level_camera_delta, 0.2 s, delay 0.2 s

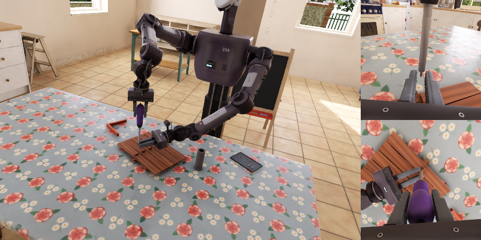R -123 526 1018, 0 100 0, -99 0 -11, 35. L -114 693 1021, -90 18 -39, -39 0 92, 13. Base. Camera 781, 5 46 88, 99 -12 0

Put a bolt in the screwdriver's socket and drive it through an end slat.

R500499500500500500465 L515499508501502497500 B500500500
